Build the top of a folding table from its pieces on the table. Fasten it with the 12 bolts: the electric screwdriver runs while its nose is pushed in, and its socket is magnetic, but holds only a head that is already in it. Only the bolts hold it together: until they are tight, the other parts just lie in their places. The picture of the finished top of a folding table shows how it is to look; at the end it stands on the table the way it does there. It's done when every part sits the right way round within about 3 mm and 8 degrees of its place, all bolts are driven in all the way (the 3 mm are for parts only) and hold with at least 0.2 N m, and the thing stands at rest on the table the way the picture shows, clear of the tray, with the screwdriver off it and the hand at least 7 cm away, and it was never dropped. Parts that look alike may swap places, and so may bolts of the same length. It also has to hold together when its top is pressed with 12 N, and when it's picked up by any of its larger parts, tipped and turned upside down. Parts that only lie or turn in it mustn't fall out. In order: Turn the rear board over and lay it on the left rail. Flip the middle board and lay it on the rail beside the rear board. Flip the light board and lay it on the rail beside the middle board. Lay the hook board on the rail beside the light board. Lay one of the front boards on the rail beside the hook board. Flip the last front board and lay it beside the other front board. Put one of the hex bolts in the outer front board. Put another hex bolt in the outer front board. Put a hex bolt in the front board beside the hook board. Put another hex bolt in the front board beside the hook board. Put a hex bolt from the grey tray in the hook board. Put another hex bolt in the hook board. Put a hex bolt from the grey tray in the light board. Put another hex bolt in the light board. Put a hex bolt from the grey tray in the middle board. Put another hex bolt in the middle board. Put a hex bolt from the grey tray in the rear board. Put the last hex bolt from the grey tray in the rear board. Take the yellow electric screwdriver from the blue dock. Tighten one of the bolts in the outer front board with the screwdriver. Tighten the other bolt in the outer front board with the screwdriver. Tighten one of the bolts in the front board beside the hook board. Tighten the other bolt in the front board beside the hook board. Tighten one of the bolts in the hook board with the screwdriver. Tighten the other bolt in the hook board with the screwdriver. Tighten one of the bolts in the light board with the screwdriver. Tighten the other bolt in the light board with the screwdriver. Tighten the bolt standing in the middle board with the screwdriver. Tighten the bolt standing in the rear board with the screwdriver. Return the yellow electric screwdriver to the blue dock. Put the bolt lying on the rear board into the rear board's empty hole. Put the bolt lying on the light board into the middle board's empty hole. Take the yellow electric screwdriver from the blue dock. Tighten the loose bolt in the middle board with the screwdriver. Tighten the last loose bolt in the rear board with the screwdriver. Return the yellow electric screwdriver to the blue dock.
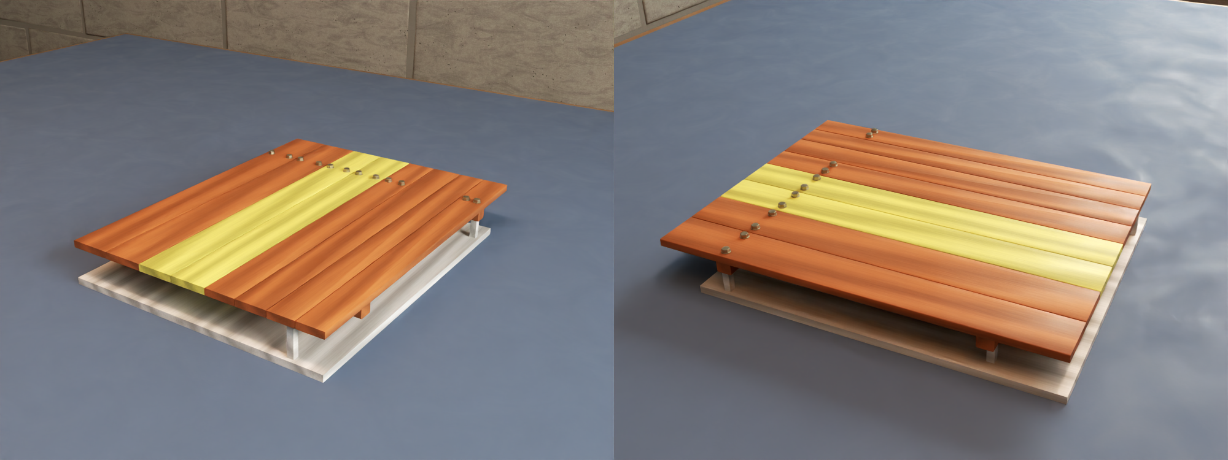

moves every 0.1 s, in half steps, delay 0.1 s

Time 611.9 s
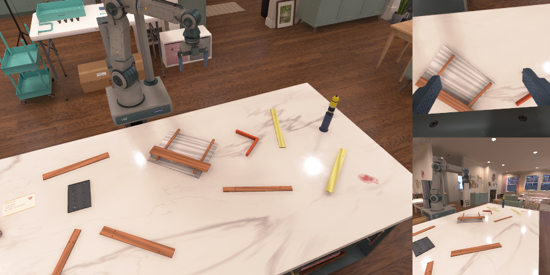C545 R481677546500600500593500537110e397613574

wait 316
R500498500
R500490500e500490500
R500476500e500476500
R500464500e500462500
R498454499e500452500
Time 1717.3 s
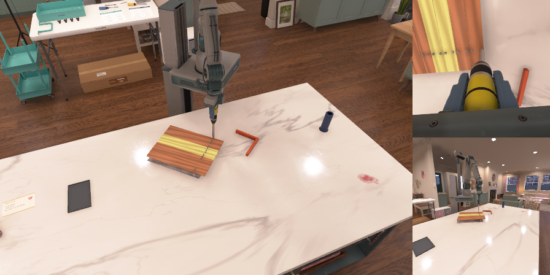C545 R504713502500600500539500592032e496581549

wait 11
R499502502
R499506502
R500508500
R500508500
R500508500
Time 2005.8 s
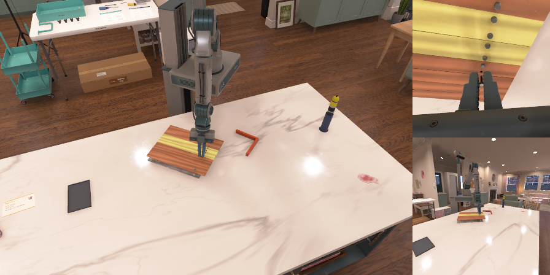C545 R490748468494594467599501485006e495610517

hold
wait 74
R502500501502498501500
hold
R500500500
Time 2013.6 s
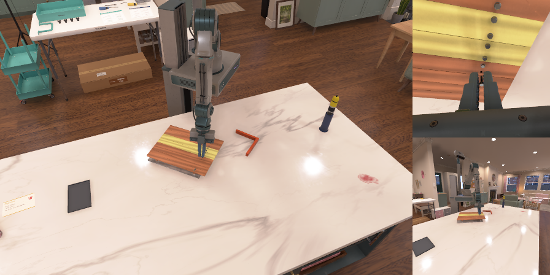C545 R490748468494594468599501486006e496610517

hold
hold
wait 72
R500500500499500502500
hold
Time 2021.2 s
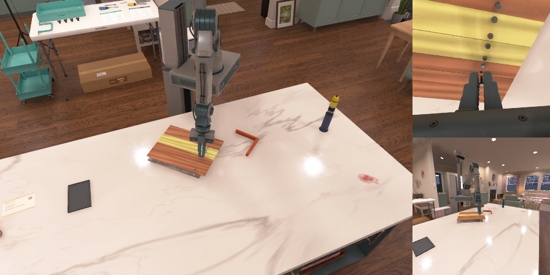C545 R490748468494594468599502486006e496610517

hold
hold
hold
hold
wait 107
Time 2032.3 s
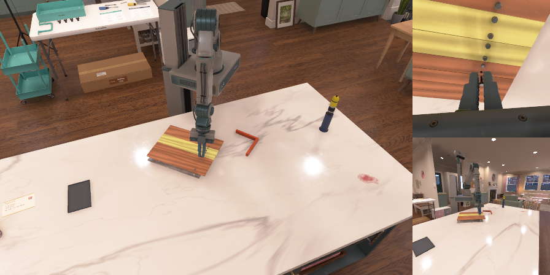C545 R490748468493594467599502486006e497610517

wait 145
R500502500
R500506500502498501500
R500510500
hold
hold
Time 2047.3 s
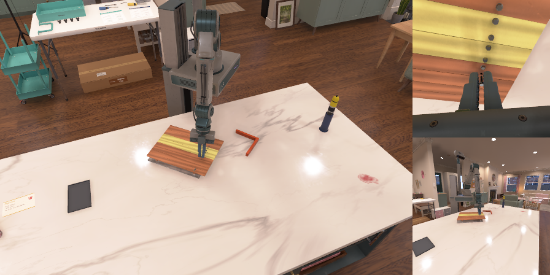C545 R490749468493595468599503487006e497611516

hold
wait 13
R500502500
R500508500
R500512500
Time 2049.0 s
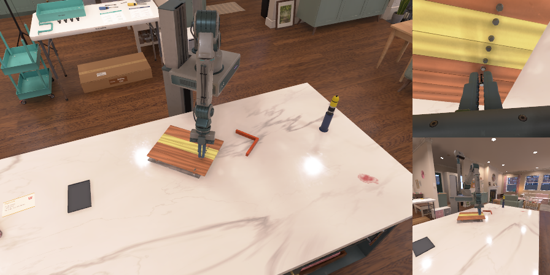C545 R490750468493595468599503487006e497611516

hold
hold
hold
hold
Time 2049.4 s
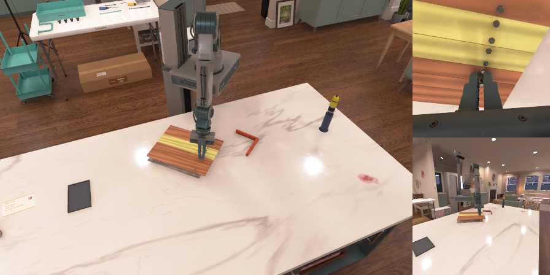C545 R490751468493595468599503487006e497612515

hold
hold
hold
hold
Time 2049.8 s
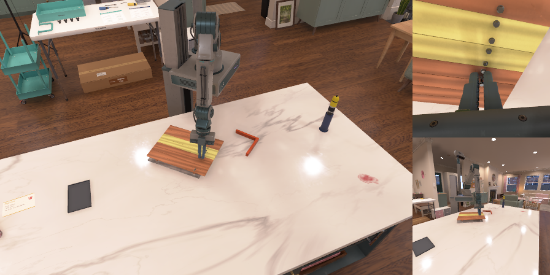C545 R490751468493595468599503487006e497612515

hold
hold
hold
hold
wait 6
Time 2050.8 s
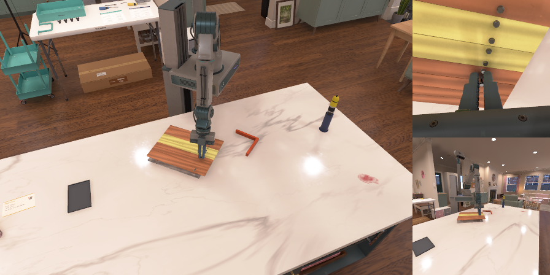C545 R490751468493595468599503487006e497612515

R500498500
R500494500
R500490500
hold
hold
